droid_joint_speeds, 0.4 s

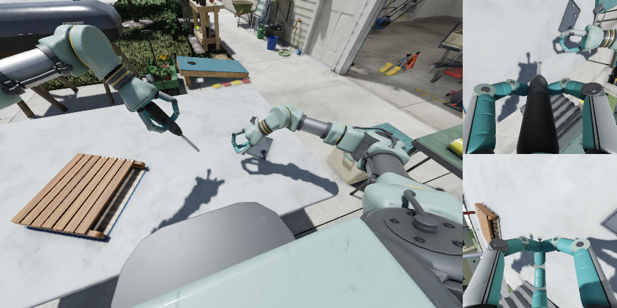R joints 54 55 -63 102 -103 62 -26, 521 -184 844, 23 65 -73, -64 -46 -62, 0, tips 0 -8 133, 7 4 133, -6 4 133. L joints 102 27 -93 80 -83 94 -57, 523 38 1033, -19 -47 -87, 21 -88 43, 28, tips 0 21 132, 19 -15 133, -18 -11 132. Torso joints 323. Base. Head -18 50. Camera 100 -26 1352, 60 -20 -77, -32 -95 0

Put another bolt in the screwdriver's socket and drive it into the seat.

[-0.29, -0.09, 0.16, 0.07, 0.30, -0.48, -1.15, 1.00, 0.000, 0.000, 0.000, 0.000, 0.000, 0.000, 0.000, 0.000, 0.000, 0.00, 0.00, 0.00, 0.00, 0.00, 0.00, 0.01, 0.91, 0.000, 0.000, 0.000, 0.000, 0.000, 0.000, 0.000, 0.000, 0.000, 0.000, 0.000, 0.000, 0.000, 0.00, 0.00]
